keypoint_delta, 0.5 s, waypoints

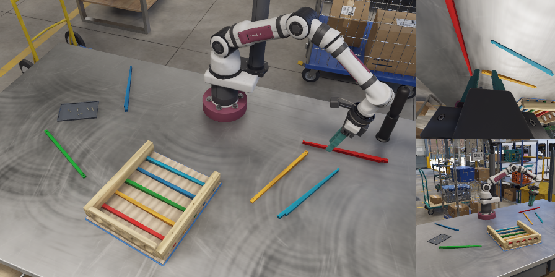R 371 885 797, -28 95 14, -48 -1 -88, 28. Camera 1741, -2 73 68, 100 2 0

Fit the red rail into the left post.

R556553556485498494499499488
